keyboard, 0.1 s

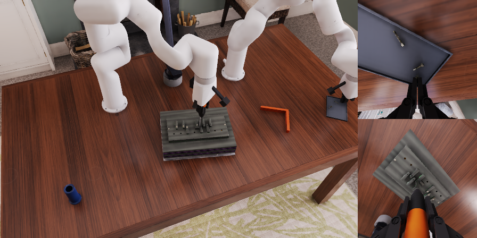R 100 874 793, 1 100 1, -61 1 -79, 30. L 831 1067 1020, 15 99 3, -15 -1 99, 2. Camera 1861, 0 77 64, 100 -1 0

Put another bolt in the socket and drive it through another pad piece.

R> r5 s1 x30 L> a9 r8 s3 j1 x2
